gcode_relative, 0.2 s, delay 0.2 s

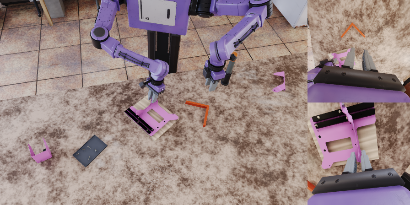R 479 56 828, 20 -13 -97, -54 -84 0, 18. L 501 332 1048, 1 1 -100, 85 52 1, 26. Base. Camera 1251 250 1932, -56 -13 -82, -23 97 0

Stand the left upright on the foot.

T1 G91 G1 X-2.8 Y2.0 Z21.6
